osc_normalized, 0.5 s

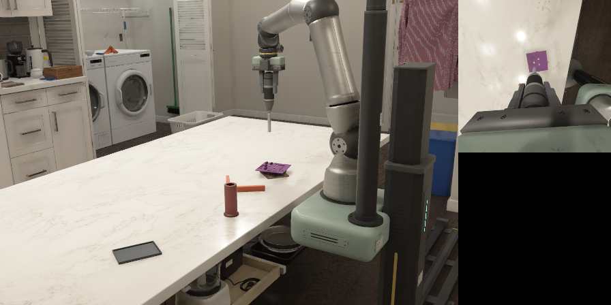R 454 -241 325, 0 0 -100, -99 -13 0, 37. Base. Camera -463 1301 604, 56 -78 -28, -82 -58 -3

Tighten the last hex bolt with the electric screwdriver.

[-0.005, 0.001, -0.002, 0.000, 0.000, 0.000, 0.50, 0.000, 0.000, 0.000]
